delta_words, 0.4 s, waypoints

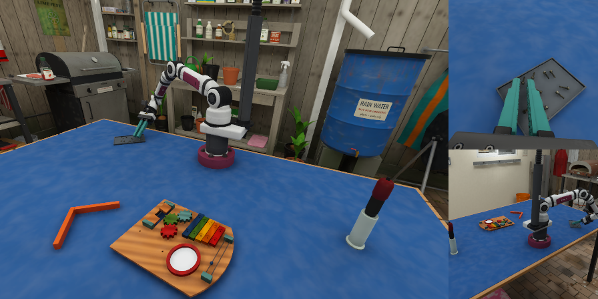R -423 454 990, -23 57 -79, -96 0 28, 11. Camera 485, 3 46 89, 100 -7 0

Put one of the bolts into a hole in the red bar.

R left 3 down 15 near 14 cw 9
